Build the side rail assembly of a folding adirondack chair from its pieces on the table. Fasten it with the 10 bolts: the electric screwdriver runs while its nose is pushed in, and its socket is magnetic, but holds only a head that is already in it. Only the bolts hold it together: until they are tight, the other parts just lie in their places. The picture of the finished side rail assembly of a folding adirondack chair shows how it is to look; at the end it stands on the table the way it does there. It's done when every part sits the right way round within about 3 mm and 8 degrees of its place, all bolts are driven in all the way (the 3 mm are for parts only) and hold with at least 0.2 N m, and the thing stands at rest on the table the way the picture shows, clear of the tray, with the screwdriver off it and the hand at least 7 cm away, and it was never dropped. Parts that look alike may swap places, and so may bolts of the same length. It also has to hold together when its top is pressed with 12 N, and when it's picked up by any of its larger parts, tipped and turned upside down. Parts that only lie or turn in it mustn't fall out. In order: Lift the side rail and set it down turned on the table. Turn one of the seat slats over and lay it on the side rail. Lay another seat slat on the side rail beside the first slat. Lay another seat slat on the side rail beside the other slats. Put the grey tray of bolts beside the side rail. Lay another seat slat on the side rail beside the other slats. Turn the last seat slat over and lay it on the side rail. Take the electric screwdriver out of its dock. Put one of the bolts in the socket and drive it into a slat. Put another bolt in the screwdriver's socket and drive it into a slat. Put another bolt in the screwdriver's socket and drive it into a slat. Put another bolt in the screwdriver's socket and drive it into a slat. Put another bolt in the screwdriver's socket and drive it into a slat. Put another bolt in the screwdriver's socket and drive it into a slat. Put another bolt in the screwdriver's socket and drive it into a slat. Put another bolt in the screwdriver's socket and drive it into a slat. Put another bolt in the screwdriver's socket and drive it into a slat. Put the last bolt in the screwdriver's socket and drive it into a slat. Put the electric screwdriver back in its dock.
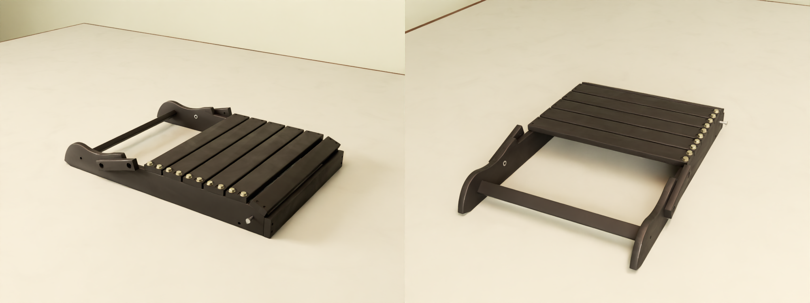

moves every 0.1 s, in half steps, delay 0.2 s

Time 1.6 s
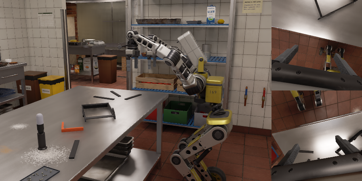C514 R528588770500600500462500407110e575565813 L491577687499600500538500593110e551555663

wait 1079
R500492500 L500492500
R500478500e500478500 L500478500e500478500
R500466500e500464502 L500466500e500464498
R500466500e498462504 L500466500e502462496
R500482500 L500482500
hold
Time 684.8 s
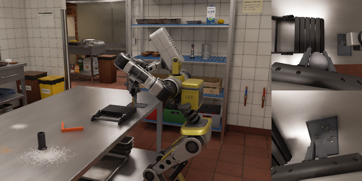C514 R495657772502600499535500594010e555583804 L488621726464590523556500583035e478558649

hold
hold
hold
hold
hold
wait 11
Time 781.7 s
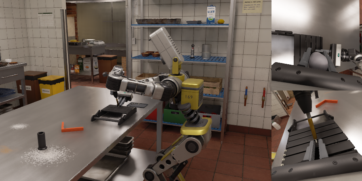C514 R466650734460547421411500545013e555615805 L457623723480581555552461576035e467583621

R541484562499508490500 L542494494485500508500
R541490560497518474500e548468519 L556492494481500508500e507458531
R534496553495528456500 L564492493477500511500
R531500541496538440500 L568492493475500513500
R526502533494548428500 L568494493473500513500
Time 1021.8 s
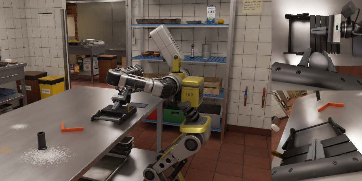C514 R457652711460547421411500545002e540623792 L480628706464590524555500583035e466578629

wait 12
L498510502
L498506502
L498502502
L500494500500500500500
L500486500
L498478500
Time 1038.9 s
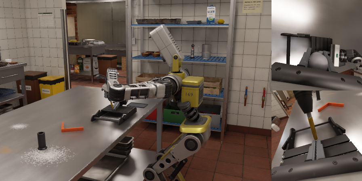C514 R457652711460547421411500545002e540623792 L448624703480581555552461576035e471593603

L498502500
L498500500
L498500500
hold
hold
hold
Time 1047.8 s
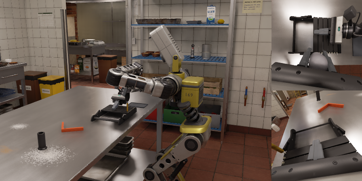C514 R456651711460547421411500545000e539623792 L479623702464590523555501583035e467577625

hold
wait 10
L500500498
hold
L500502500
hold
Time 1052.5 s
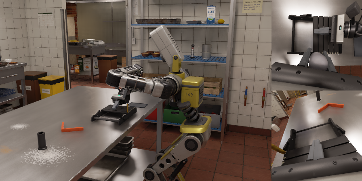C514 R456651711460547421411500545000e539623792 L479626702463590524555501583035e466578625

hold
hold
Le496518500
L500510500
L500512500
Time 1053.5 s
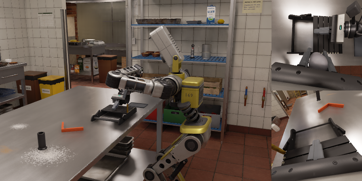C514 R456651711460547421411500545000e539623793 L479627702463590524555501583035e466580625

R500506502
R500506502 L500512500
hold
R500504500
R500506500
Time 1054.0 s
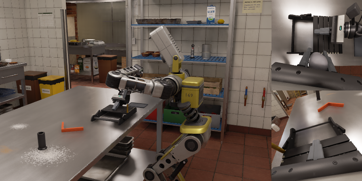C514 R457652711460547421411500545000e540624793 L479627702463590524555501583035e466580625

L500512500
hold
L500514500
hold
hold
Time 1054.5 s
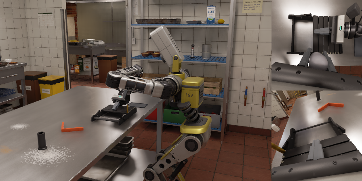C514 R457652711460546421411500545000e540624793 L479627702463590524555501583035e466580625

hold
hold
hold
hold
hold
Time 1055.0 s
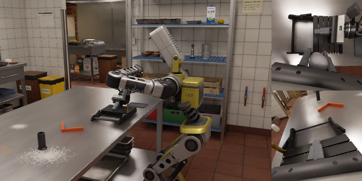C514 R457652711460546421411500545000e540624793 L479627702463590524555501583035e466580625

hold
hold
hold
L500512500
hold
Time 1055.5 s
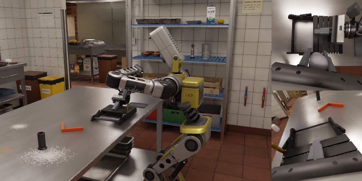C514 R457652711460546421411500545000e540624793 L479627702463590524555501583035e466580625

L500512500
hold
hold
hold
L500512498
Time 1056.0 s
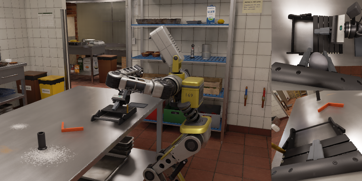C514 R457652711460546421411500545000e540624793 L479627702463590524555501583035e466580625

hold
hold
L500512500
hold
hold
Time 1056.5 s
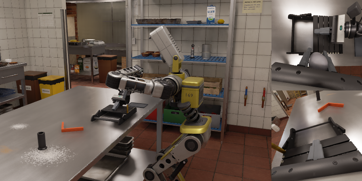C514 R457652711460546421411500545000e540624793 L479628702463590524555500583035e466581625

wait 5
L500514500
hold
hold
L500512500
hold
hold
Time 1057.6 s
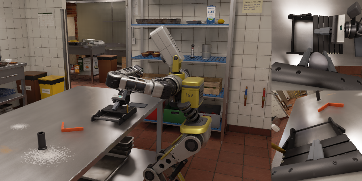C514 R457652711460546421411500545000e540624793 L479628702463590524555501583035e466581625

hold
hold
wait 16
L500510498
L500506498
L500502498
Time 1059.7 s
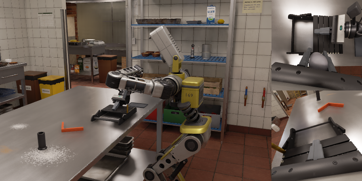C514 R457652711460546421411500545000e540624793 L479628702463590524555501583035e466581625

L500496500
L500488500498500498500
L500476498
L500458498
L495448494
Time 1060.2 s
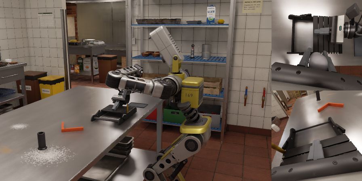C514 R457652711460546421411500545000e540624793 L479625702464590523555501583035e466579625

R500504502 L491446491500496500500
R500500504 L484446478500492498500
R503494506 L478448462500488498500
R505482512 L468456445500484496500
R508470519502500500500e510476515 L459468432500478496500e519498436
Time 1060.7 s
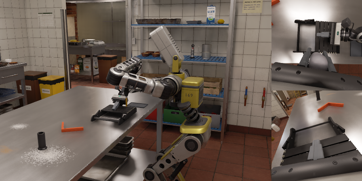C514 R457652712460547421411500545000e540623793 L476611697464591521551500586035e469574620

R513464529506498501500 L451478421500474496500
R522458534511494505540 L446486413498472496500
R535456541519490506540 L444492409498472496500
R546456549527486507532 L442494410498472496500
R556458556533480511500 L444496409498472496500
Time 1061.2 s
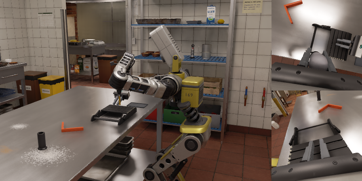C514 R462642720462552424409494541040e545615799 L463606676464592512530499595035e475577602

R567460559539474512500 L446498409498470498500
R573462563543472511500 L448498409498470498500
R573466567545470509500 L446498407498472498500e535516454
R576468568545466507500e542448520 L444498405498472498500
R578464570545464505500 L442496408498470500500e529516467
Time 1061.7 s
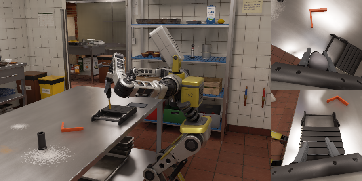C514 R479632736471574439405474515050e556602807 L448605652465594501504500600035e483584587

R578460570543462505500e542456514 L442496408498470502500
R576462570542462502500 L442498408498472502500e518520480
R576458570542460500500e535462506 L444496409498472502500
R576464572540458498500 L446504409498472502500
R574458573538458496500 L444498411498470502500
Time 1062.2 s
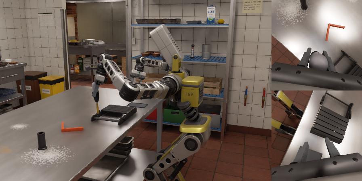C514 R500622754484592465408473472050e567592810 L433605627466594491478501597035e489588581

R572460571537458492500 L444498409498470502500
R565462565533462490500 L442502410496472504500
R558468556527466491500 L442508410497472506500
R547474543521474494500e524482499 L442510410497472506500
R534482533517480494500e522478500 L444512411496472504500
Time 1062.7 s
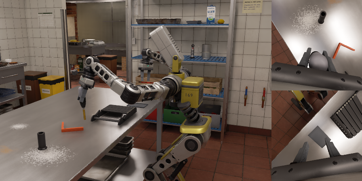C514 R518611772497600491423492436050e576587811 L418606603467593481453502588035e490589580

R520488520512486495500 L449514419496476504500
R511494511e510486499 L453512433497480506500
L462510448497484506500
L472504463498488504500
L482502480498492502500
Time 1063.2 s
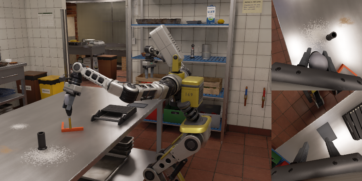C514 R523608777500600500430500428050e580583811 L405610582469591472435501576035e487588582

L491500493
hold
hold
hold
hold
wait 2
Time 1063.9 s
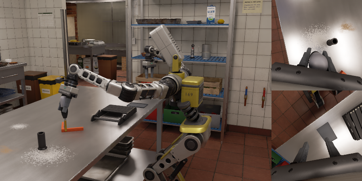C514 R523608777500600500430500428050e579583811 L403611580469591470432501574035e485588584

B500500499
R502500502 L496498504 B500500495
R509500505500502500500 L492498515502502502500 B500500488
R515500508500504500500 L485496528500504500500 B500500481
R519500510500506500500 L482496534500506500500 B500500474
R521500510500506500500 L480498538500506500500 B500500467
R523500510500506500500 L482498540500506500500 B500500461
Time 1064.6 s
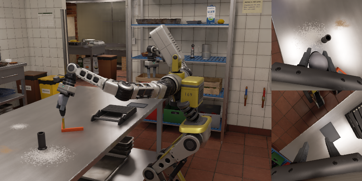C514 R531608780500600500425500434050e589584810 L395611593467591474438501579035e478587591

R523500508500506500500 L484496540500506500500 B500500455
R521500506500506500500 L486496538500506502500 B500500449
R521500506500506500500 L488498537500506502500 B500500443
R521500506500506500500 L490498539500506500500 B500500438
R521500504500506500500 L494498537500506500500 B500500433
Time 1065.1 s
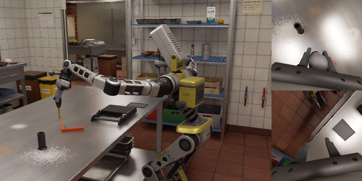C514 R554608787500600500412500453050e617585804 L379611636461590482458500591035e461586615

R518500502500504500500 L495498533 B500500429
R518500500500504500500 L497498528500504500500 B500500425
R516500500500504500500e515496490 L499496528500504500500 B500500422
R514500499500504500500 L503496524500504500500 B500500419
R512500497 L504496520 B500500417
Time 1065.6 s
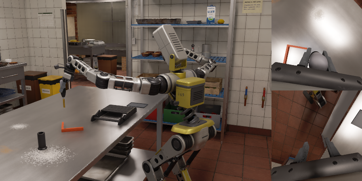C514 R588608787500600500402500482050e652586785 L375611698458591494488501599035e447585653

R510500497500502500500 L504498516500502502500 B500500415
R508500499 L503498514500502502500 B500500414
R506500499500502500500 L503498508500502500500 B500500414
L502498504500502500500 B500500414
B500500415
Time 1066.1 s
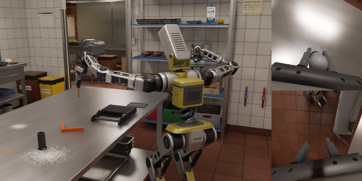C514 R622608776500600500401500516050e682587753 L391611762458591508521501598035e445584696

R498500500 L500496498 B500500416
L497496494 B500500418
R496500502500498500500 L495496492500498500500 B500500420
R494500505 L493498489 B500500423
R493500507500498500500 L491498487500498500500 B500500427
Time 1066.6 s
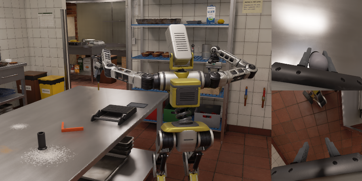C514 R648608757500600500411500545050e698587716 L423611813463591521550501587035e455584734

R493500507500496500500 L486498483500496500500 B500500432
R493500509 L482498482 B500500436
R491500511500496500500 L478498480500496500500 B500500441
R491498513498496500500 L478498480500496500500 B500500446
R492500515500496500500 L476496480502496500500 B500500452
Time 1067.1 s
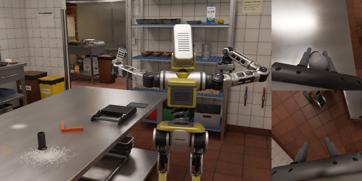C514 R662608738500600500423500563050e702586687 L456611842468591528568501574035e468585758

R490500515500494500500 L472498481500496500500 B500500458
R490500517500494500500 L470498479500494498500 B500500464
R490500519500494500500 L467498477500494498500 B500500471
R490500519500494500500 L465498478500494500500 B500500478
R488500519500494500500 L463498476500494500500 B500500485
